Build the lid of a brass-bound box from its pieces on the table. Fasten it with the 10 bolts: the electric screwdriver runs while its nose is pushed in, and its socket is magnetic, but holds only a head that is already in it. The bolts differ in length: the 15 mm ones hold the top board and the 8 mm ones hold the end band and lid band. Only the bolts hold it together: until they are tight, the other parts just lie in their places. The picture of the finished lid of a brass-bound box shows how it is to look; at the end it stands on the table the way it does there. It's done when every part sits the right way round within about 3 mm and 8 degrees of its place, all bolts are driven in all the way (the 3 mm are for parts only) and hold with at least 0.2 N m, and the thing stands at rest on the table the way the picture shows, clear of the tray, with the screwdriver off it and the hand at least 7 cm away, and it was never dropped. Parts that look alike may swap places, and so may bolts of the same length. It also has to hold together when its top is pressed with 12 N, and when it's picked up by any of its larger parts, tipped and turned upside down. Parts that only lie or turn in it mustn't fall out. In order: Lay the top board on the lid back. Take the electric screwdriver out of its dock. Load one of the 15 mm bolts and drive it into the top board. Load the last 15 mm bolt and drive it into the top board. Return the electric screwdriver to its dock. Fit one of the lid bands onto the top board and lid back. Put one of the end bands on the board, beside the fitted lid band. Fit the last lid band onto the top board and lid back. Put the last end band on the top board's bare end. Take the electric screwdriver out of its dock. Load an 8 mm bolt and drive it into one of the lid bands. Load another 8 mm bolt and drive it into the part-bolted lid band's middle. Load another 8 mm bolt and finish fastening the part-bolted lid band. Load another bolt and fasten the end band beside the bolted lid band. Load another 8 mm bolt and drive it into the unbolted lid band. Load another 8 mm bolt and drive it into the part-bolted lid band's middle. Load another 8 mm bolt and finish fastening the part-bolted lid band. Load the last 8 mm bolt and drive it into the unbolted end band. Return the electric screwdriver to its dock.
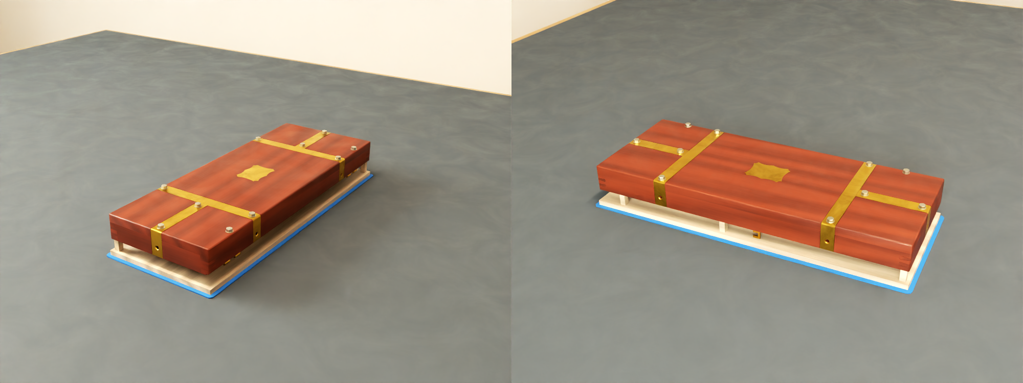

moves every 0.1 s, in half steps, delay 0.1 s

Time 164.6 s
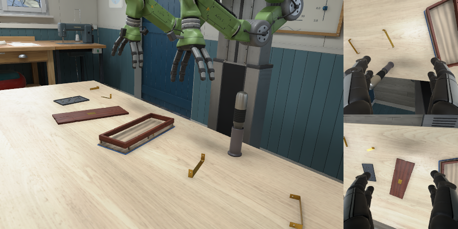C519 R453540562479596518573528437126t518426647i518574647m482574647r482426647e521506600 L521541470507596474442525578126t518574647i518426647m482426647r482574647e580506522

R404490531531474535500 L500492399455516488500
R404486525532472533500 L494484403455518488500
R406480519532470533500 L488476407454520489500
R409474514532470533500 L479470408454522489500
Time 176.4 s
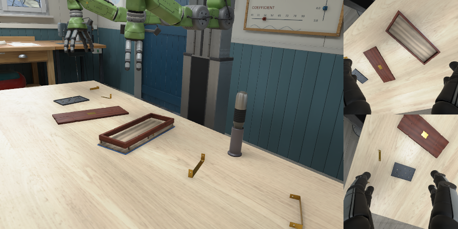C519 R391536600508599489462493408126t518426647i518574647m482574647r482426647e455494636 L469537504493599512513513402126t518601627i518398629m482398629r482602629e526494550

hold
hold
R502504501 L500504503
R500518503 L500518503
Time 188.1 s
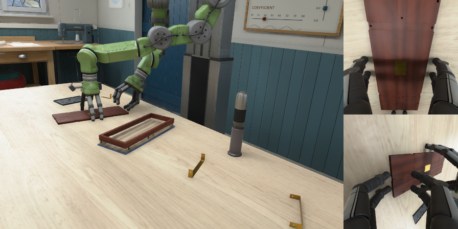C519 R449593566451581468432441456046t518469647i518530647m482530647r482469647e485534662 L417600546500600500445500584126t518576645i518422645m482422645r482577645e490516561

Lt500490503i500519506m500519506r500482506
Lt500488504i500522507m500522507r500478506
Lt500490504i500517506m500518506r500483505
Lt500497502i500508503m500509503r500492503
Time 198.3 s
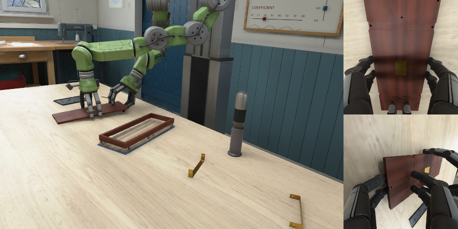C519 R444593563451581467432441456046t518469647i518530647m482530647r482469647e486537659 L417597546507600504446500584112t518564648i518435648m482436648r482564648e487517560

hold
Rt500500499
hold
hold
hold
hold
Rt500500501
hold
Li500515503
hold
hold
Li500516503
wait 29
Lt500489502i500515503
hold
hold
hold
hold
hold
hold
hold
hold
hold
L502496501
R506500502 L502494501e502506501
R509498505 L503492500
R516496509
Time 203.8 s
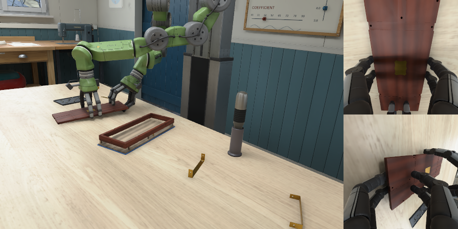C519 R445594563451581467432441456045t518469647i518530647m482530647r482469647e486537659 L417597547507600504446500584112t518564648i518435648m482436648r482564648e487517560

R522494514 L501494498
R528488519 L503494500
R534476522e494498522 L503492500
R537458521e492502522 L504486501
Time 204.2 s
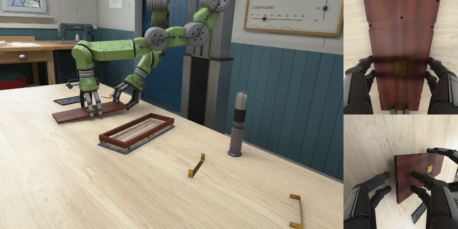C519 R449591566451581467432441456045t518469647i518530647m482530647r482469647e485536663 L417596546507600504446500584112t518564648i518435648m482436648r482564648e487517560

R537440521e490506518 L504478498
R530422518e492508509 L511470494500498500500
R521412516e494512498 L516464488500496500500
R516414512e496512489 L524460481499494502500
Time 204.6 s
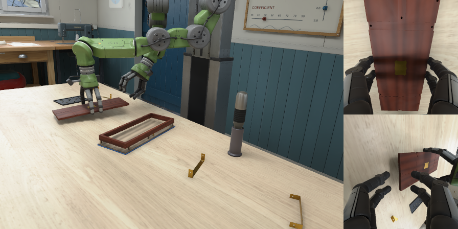C519 R456577571451580466432441456045t518469647i518530647m482530647r482469647e483537667 L418591545506600504446500584112t518564648i518435648m482436648r482564648e489518560

R515426507e497512479 L532460475499494502500
R512448505 L536460473500494500500
R506470502 L534460473500492500500
R504486501 L535464472498492499500
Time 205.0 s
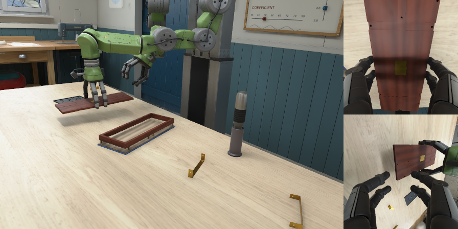C519 R459564573451580466432441456045t518469647i518530647m482530647r482469647e483539666 L425583540505600503442500581112t518564648i518435648m482436648r482564648e496517559

L538468472498492499500
L540474469500492500500
L542482467500492500500
L543490466500490500500
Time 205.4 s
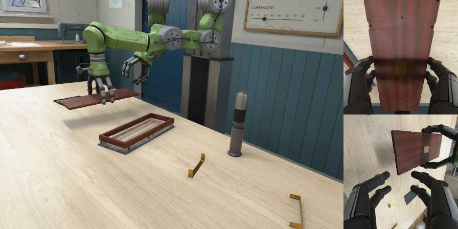C519 R459563573451581467432441456045t518469647i518530647m482530647r482469647e482538665 L432577534504600503437500578112t518564648i518435648m482436648r482564648e502516557

L543494469500490500500
L543498466498492499500
L541500464498492499500
L541500464500490500500
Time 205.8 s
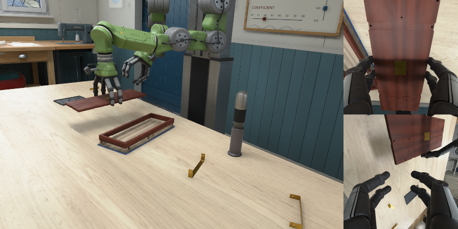C519 R459563573451581467432441456045t518469647i518530647m482530647r482469647e482538665 L441576526504600503432501573112t518564648i518435648m482436648r482564648e509516556

L543498466499490502500
L544498467499492502500
L544498467498492499500
L543498466498490499500
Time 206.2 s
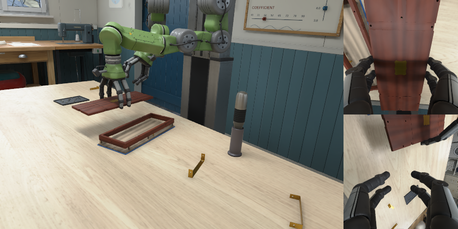C519 R459563572451581467432441456045t518469647i518530647m482530647r482469647e482538665 L450576518502600503427500568112t518564648i518435648m482436648r482564648e516518555

L542496467499490502500e522510496
L542498467499492502500
L543502466500492500500
L543504466498490499500
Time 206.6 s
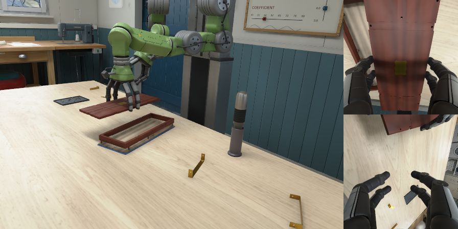C519 R459563572451581467432441456045t518469647i518530647m482530647r482469647e483539665 L459576511501600502422500563112t518564648i518435648m482436648r482564648e521519554

L542508467497490500500
L539510467499492502500
L542514467499492502500r500483503
L540516469499490502500
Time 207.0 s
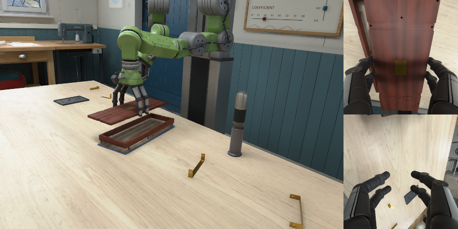C519 R459563572451581467432441456045t518469647i518530647m482530647r482469647e483539665 L468579503500600502418499557112t518564648i518435648m482436648r482564648e525521553

L539518473498490499500
L532520478498494499500m500517502
L523522483499496502500
L514524491
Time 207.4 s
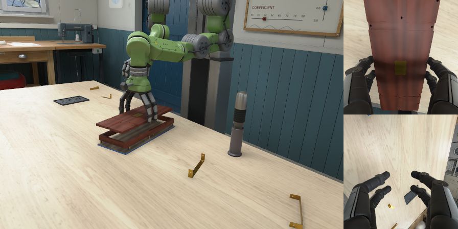C519 R459563572451581467432441456045t518469647i518530647m482530647r482469647e483539665 L475584497500600501415499553112t518564648i518435648m482436648r482564648e528523552

L507522495
L504518498
L502512501
L502506501
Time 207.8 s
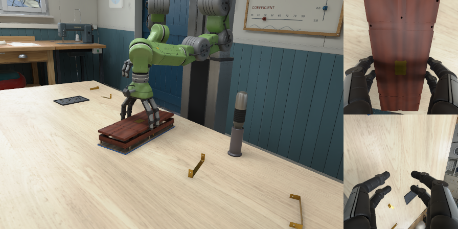C519 R459563572451581467432441456045t518469647i518530647m482530647r482469647e483539665 L476588495500600501415499552112t518564648i518435648m482436648r482564648e529525552

hold
hold
hold
hold
hold
hold
Lm500517503
hold
hold
hold
hold
hold
hold
hold
hold
Li500515502r500484502
hold
hold
hold
hold
hold
hold
Lm500518503
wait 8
L502500501
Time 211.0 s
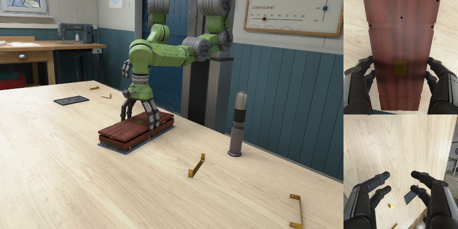C519 R459563572451581467432441456045t518469647i518530647m482530647r482469647e483539665 L476589495500600501415499552112t518564648i518435648m482436648r482564648e529525552

L503502503
L503502503498500499500
L503502503
hold
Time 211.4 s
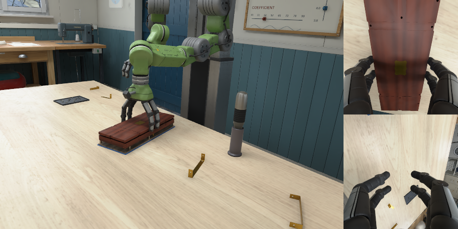C519 R459563572451581467432441456045t518469647i518530647m482530647r482469647e483539665 L477590496500600500415500552112t518564648i518435648m482436648r482564648e529526552

L502498501499500502500
hold
hold
hold
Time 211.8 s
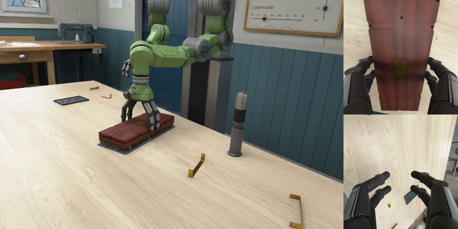C519 R459563572451581467432441456045t518469647i518530647m482530647r482469647e483539665 L477590496500600499415500552112t518564648i518435648m482436648r482564648e530526553

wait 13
Lt500490502
hold
hold
Li500514503
hold
hold
L500498503
L500500503
L500500500
L500500500
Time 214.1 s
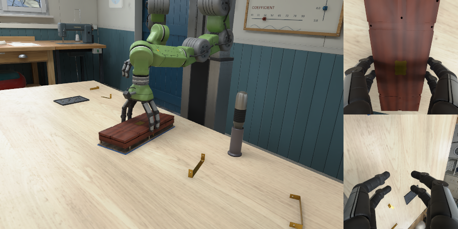C519 R459563572451581467432441456045t518469647i518530647m482530647r482469647e483539665 L477590496500600499415500552113t518564648i518435648m482436648r482564648e530526553

L502500501
L503500503
L505500504
L502498504
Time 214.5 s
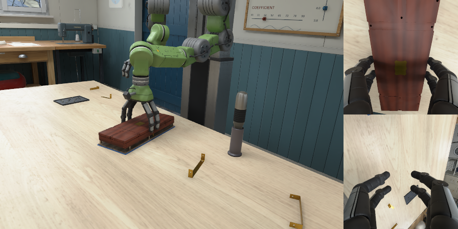C519 R459563572451581467432441456045t518469647i518530647m482530647r482469647e483539665 L477591496500600499415500552113t518564648i518435648m482436648r482564648e530526553

hold
L500500503
hold
L502500501
hold
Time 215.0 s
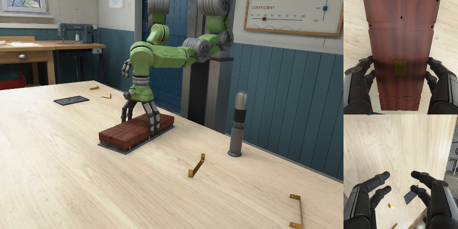C519 R459563572451581467432441456045t518469647i518530647m482530647r482469647e483539665 L477591496499600499415500552113t518564648i518435648m482436648r482564648e530526553

hold
hold
hold
hold
hold
hold
hold
hold
Lm500519503
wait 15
Lt500493501i500510502m500513502r500489502
Lt500498501i500503501m500504501r500497501
Lt500501500i500499500m500499500r500501500
Lt500501500i500499500m500499500r500501500
Lt500502500i500498500m500498500r500502500
Lt500502500i500498500m500498500r500502500
L500500500t500507500i500494499m500494500r500506500
Lt500507499m500494499
Lr500505499
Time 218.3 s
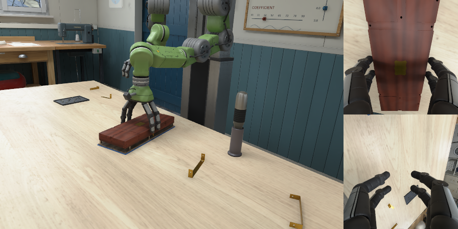C519 R459563572451581467432441456045t518469647i518530647m482530647r482469647e483539665 L477591496500600500415500552122t518569648i518431648m482431648r482568648e530527553

hold
Li500499500
hold
hold
Lr500501500
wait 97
L502494501
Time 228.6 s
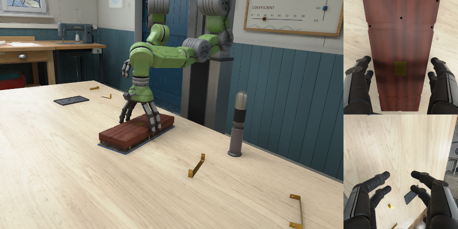C519 R459563572451581467432441456045t518469647i518530647m482530647r482469647e483539665 L477591496500600499415500552126t518574647i518426647m482427647r482574647e530527553

L502488501
L502480501
L502470501e498502499
Re501500498 L502468501
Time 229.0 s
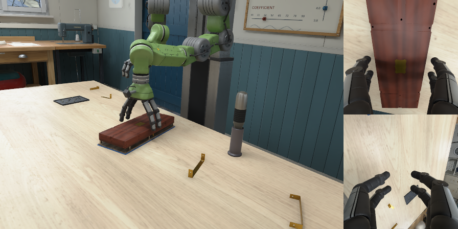C519 R459563572451581467432441456045t518469647i518530647m482530647r482469647e483539665 L477588496500600499415500552126t518574647i518426647m482427647r482574647e530526553

L503474500
L501480498e497498497
L502492501
L500494503
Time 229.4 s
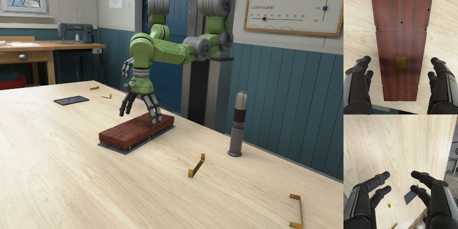C519 R459563573451581467432441456045t518469647i518530647m482530647r482469647e483540665 L477584495500600499415500552126t518574647i518426647m482427647r482574647e530525553

L500496503
hold
hold
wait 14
B498498500
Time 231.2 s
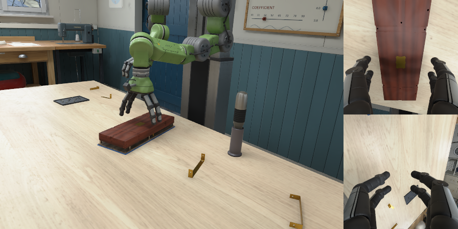C519 R459563572451581467432441456045t518469647i518530647m482530647r482469647e483540664 L477583495500600500415500552126t518574647i518426647m482427647r482574647e530525553

B490492500
B480484500
B472478500
B472477500
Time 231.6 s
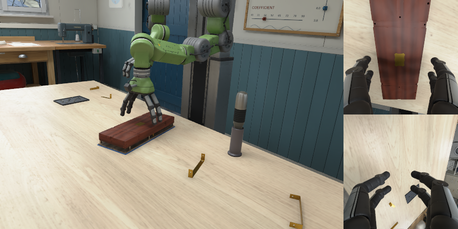C519 R460563576451581467432441456045t518469647i518530647m482530647r482469647e483540670 L478584499500600500415500552126t518574647i518426647m482427647r482574647e531525558

R501498508500500500500 B480484500
hold
hold
hold
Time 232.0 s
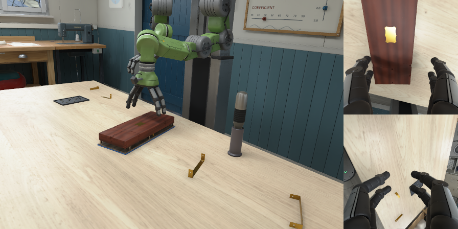C519 R462562591451580466432440457045t518469647i518530647m482530647r482469647e486540680 L480582514499600498415500552126t518574647i518426647m482427647r482574647e533525569

hold
hold
hold
hold
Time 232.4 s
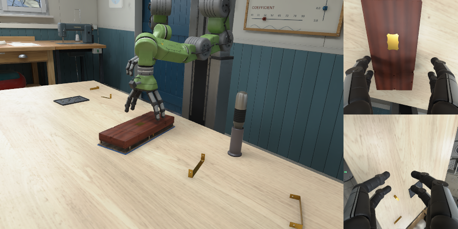C519 R462563587451581467432441456045t518469647i518530647m482530647r482469647e486540680 L480583510500600500415500552126t518574647i518426647m482427647r482574647e533525568

hold
hold
hold
hold
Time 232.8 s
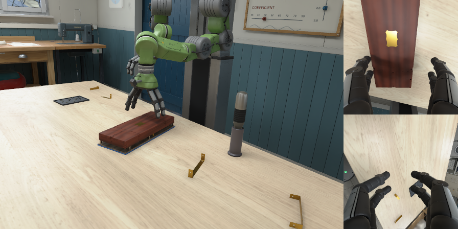C519 R462563588451581467432441456045t518469647i518530647m482530647r482469647e486540680 L480583511500600499415500552126t518574647i518426647m482427647r482574647e533525568

hold
hold
hold
hold
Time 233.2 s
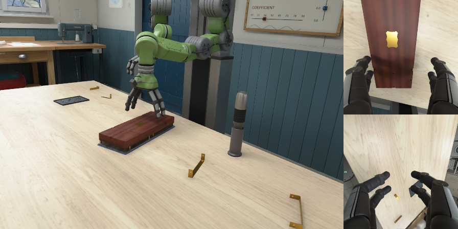C519 R462563588451581467432441456045t518469647i518530647m482530647r482469647e486540680 L480583511500600499415500552126t518574647i518426647m482427647r482574647e533525568

hold
hold
hold
hold
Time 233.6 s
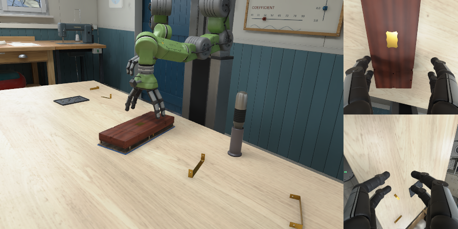C519 R462563588451581467432441456045t518469647i518530647m482530647r482469647e486540680 L480583511500600500415500552126t518574647i518426647m482427647r482574647e533525568

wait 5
Lt500498500i500501500m500502500r500498500
L506490500500502500500t500493500i500507500m500507500r500492500
L512476495500506500500t500488500i500511500m500512500r500488500e503506497
Re500500500 L522454487500514500500t500489500i500511500m500511500r500489500e504508493
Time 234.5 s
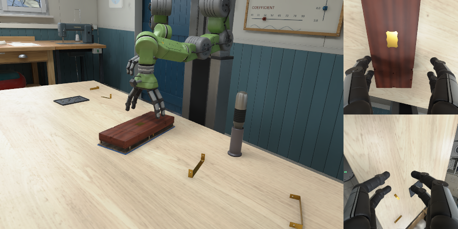C519 R462563588451581467432441456045t518469647i518530647m482530647r482469647e486540680 L480583511500600500415500553126t518571647i518429647m482429647r482571647e533525568

L533434481500520500500t500491499i500509499m500504499r500492499e504498490
L544422474500526500500t500495500i500503500m500504500r500497500e504486483
L552422471501530498500t500502500i500502500r500498500e504484480
L560430462501534498500t500502500i500501500r500499500
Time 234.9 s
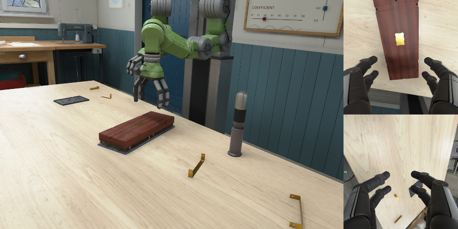C519 R462563588451581467432441456045t518469647i518530647m482530647r482469647e486540680 L487570507499600499423500564101t518558647i518441647m482439647r482559647e534525566

L566444457500538497500t500501500i500499500m500501500r500501500
L575464454500542497500t500497501i500506501m500506501r500494501
L580480450501548498500t500492501i500513501m500514501r500487501
L580492447500550500500t500487501i500520501m500520501r500480501
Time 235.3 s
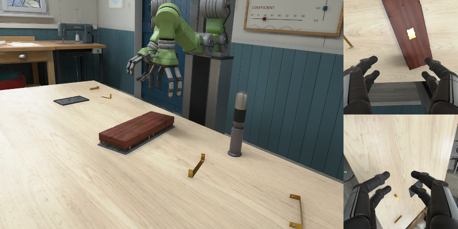C519 R462563588451581467432441456045t518469647i518530647m482530647r482469647e486540680 L501558498500600499444500583102t518560647i518441647m482442647r482559647e536521562

L578498446498550499500t500501499i500496499m500495499r500504499
L580498447498550499500m500489499e519500466
L581500449498548499500
L583506450498548499500e523494467
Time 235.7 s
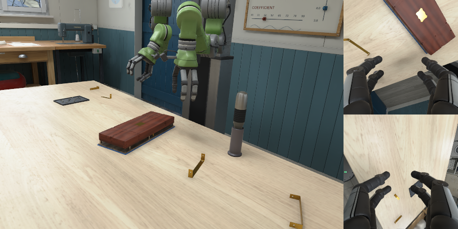C519 R462563588451581467432441456045t518469647i518530647m482530647r482469647e486540680 L518557486499600500479500598092t518556647i518447648m482448648r482553648e540521554

L583514450498550499500e524494466
L579522449498548499500e524500466
L572528454498544499500
L556518466498534499500
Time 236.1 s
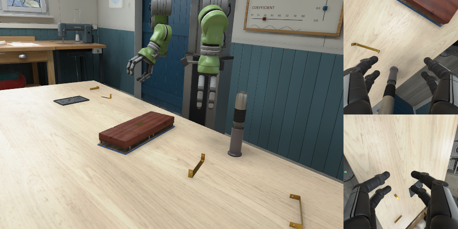C519 R462563588451581467432441456045t518469647i518530647m482530647r482469647e486540680 L536561474499600500515500599100t518558647i518442647m482442647r482558647e546520547

L535508480498522499500
L517502493
L506500500497502500500
L500498503
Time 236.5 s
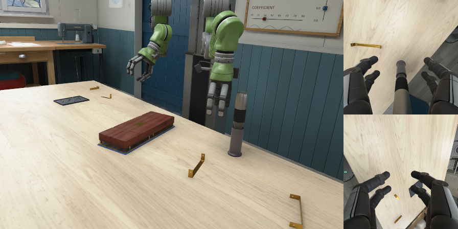C519 R462563588451581467432441456045t518469647i518530647m482530647r482469647e486540680 L545564468500600501533500594100t518558647i518442647m482442647r482558647e549522542

L499498502498500499500
L499498502
hold
hold
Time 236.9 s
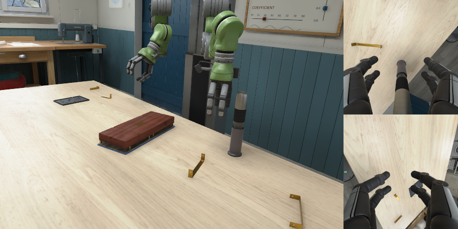C519 R462563588451581467432441456045t518469647i518530647m482530647r482469647e486540680 L545564468500600500533500594100t518558647i518442647m482442647r482558647e548522542

hold
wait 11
L510498501
L523500498
L536502495
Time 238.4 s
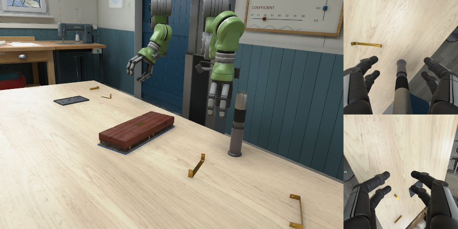C519 R462563588451581467432441456045t518469647i518530647m482530647r482469647e486540680 L546564468500600500533500594100t518558647i518442647m482442647r482558647e549522542

L548504491
L555506489
L553506488t500496500i500502500m500501500r500498500
L539512492t500491500i500508500m500507500r500493500
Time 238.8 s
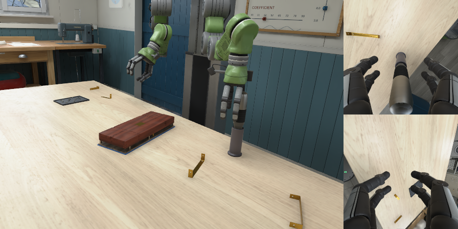C519 R462563588451581467432441456045t518469647i518530647m482530647r482469647e486540680 L556565465500600500533500594100t518558647i518442647m482442647r482558647e553523540

L524520494t500487500i500512500m500511500r500488500
L511520499i500512500m500511500r500488500
L503514503i500512500m500511500r500488500
L502506504t500497500i500512500m500511500r500488500
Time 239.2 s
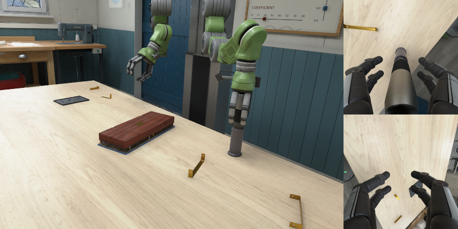C519 R462563588451581467432441456045t518469647i518530647m482530647r482469647e486540680 L561570464500600500533500594075t518545647i518454647m482453647r482546647e555525538

Lt500497500i500512500m500512500r500488500
L500498503t500494500i500512500m500512500r500488500
Lt500492500i500506500m500512500r500494500
Lt500488500i500508500m500512500r500492500
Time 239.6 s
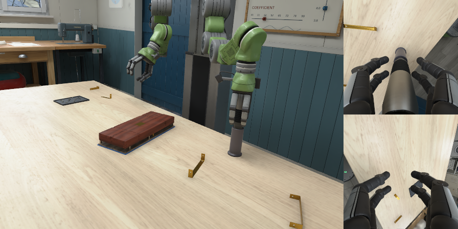C519 R462563588451581467432441456045t518469647i518530647m482530647r482469647e486540680 L561570464500600499533501594057t518541647i518468647m482466647r482533647e555526539

Lt500488500m500506500
Lt500488500i500505500m500505500r500495500
L500498503t500495500i500505500r500495500
Lt500495500
